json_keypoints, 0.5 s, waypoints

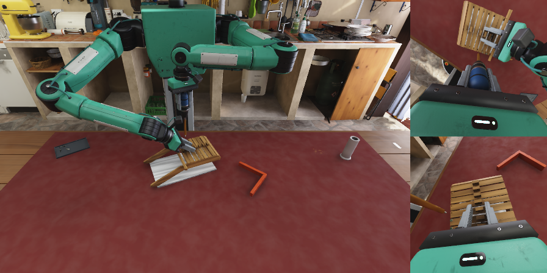R 471 -37 99, -11 74 -66, 99 15 0, 30. L 395 -44 262, 0 -1 -100, 29 -96 1, 36. Base. Camera 1194 -165 700, -77 21 -60, 25 97 1
{"right": {"points": [484.8, -125.7, 178.2, 446.9, -40.6, 98.6, 495.9, -33.2, 98.5]}, "left": {"points": [394.0, -42.9, 381.9, 402.7, -70.3, 262.1, 386.4, -16.9, 261.7]}, "base": [0.0, 0.0, 0.000]}

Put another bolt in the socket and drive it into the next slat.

{"right": {"points": [484.3, -125.4, 176.0, 446.2, -40.8, 96.0, 495.2, -33.4, 95.9]}, "left": {"points": [399.0, -40.4, 372.3, 402.2, -50.7, 252.3, 396.4, -31.6, 252.2]}}
